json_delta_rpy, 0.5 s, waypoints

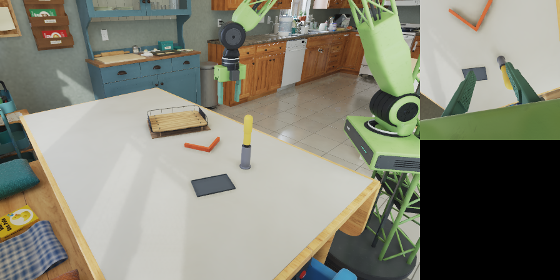R 728 149 269, 1 -1 -100, -82 -57 0, 62. Base. Camera 638 1105 600, 15 -87 -47, -99 -17 -1

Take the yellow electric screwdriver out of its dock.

{"arm": {"position": {"x": -79.5, "y": 43.7, "z": 6.1}, "rotation": {"roll": 0.2, "pitch": 0.6, "yaw": 14.8}}, "base": {"forward": 0.1, "left": -0.1, "turn_left": 0.0}}
